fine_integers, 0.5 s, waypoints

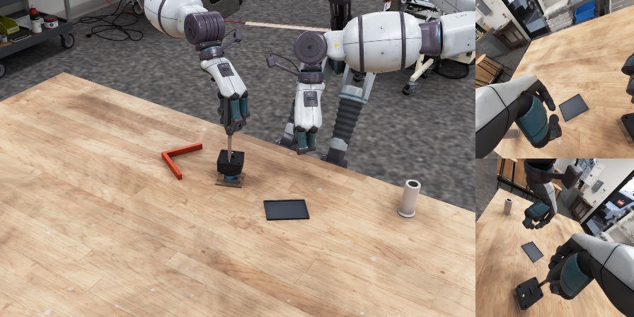R 699 16 967, 2 1 -100, 50 87 1, 24, tips 14 34 152, 35 76 154, 9 80 155. L 656 200 934, -15 -12 -98, -78 -60 19, 1, tips 24 -42 133, 27 -74 135, 9 -54 93. Base. Camera 1772 676 1699, -71 -42 -56, -52 85 3
69855,1593,96714,8090,30212,178,2386,1371,3397,15245,3498,7644,15409,869,8003,15459,65603,20022,93379,26592,-13163,-1228,146,2427,-4213,13344,2692,-7409,13523,893,-5390,9304,0,0,0

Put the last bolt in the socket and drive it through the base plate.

69881,1593,96441,8087,30207,181,885,2171,6497,14245,3167,6165,14835,811,6333,14758,65576,20020,93409,26593,-13165,-1223,124,2435,-4223,13381,2692,-7411,13517,893,-5393,9317,14,0,0
